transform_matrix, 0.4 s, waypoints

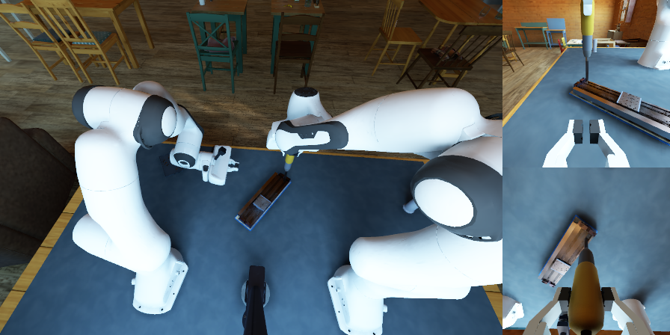R 479 -101 240, -1 1 -100, 3 -100 -1, 35. L 481 130 118, 0 -99 -15, -100 0 0, 8. Camera -87 7 904, 58 5 -81, 9 -100 0
right matrix: 0.999 0.032 -0.011 0.479 0.032 -0.999 0.008 -0.101 -0.011 -0.009 -1.000 0.240; gripper: 0.035
left matrix: 0.003 -1.000 -0.001 0.481 -0.147 0.001 -0.989 0.130 0.989 0.003 -0.147 0.118; gripper: 0.008

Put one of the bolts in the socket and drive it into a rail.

right matrix: 1.000 0.028 -0.009 0.479 0.028 -1.000 -0.002 -0.103 -0.009 0.002 -1.000 0.240; gripper: 0.000
left matrix: -0.004 -1.000 0.002 0.481 -0.149 -0.001 -0.989 0.130 0.989 -0.004 -0.149 0.118; gripper: 0.009
